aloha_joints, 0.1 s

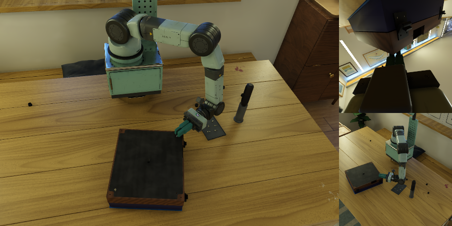R joints -52 76 0 94 -69 92 -10, 393 141 110, 52 -85 -3, 85 52 -1, 6. Camera 1063 -76 973, -66 17 -73, 20 98 5
[-0.911, 1.332, 0.007, 1.639, -1.210, 1.608, -0.170, 0.07]

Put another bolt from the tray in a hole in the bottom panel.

[-0.920, 1.332, -0.004, 1.640, -1.203, 1.600, -0.173, 0.00]
